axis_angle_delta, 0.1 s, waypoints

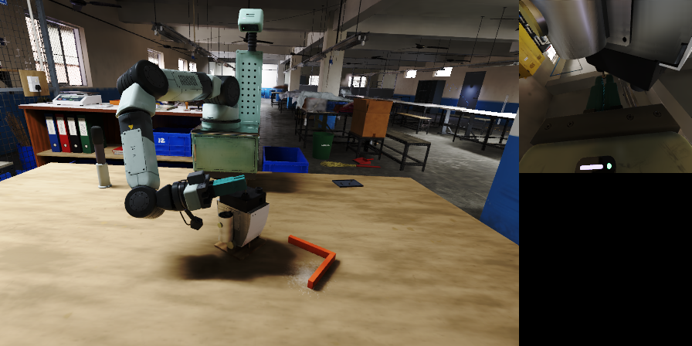R 502 89 192, -9 97 23, -100 -9 -2, 6. Camera 1076 125 413, -95 1 -32, 0 100 4

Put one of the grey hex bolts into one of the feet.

position: 0.0 0.0 -0.2; rotation: -0.24 -0.97 -0.05 0.4; gripper: 0.4
